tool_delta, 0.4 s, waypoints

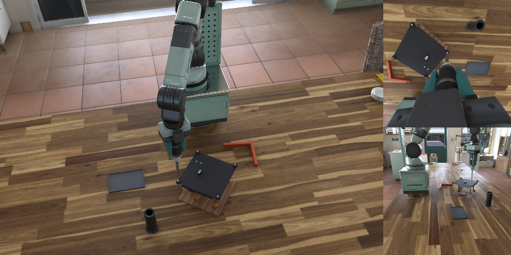R -80 917 834, 0 100 -1, -92 -1 -40, 38. Camera 1213, -2 70 71, 100 3 0

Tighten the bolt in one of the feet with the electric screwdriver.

R498501506501500524462
